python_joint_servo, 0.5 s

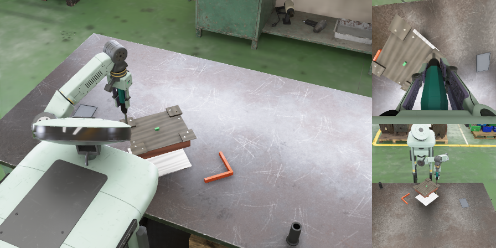R joints -76 109 63 94 67 113 159, 640 199 322, 1 0 -100, 10 100 0, 27. Torso joints 617. Base. Camera -470 -560 1448, 67 29 -69, 39 -92 -1
arm.servo_j([-1.335, 1.909, 1.099, 1.642, 1.174, 1.977, 2.769])
arm.gripper.move(0.027)
torso.move(0.617)
base.move(0.000, 0.000, 0.000)

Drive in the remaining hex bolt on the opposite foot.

arm.servo_j([-1.330, 1.916, 1.092, 1.629, 1.169, 1.987, 2.778])
arm.gripper.move(0.000)
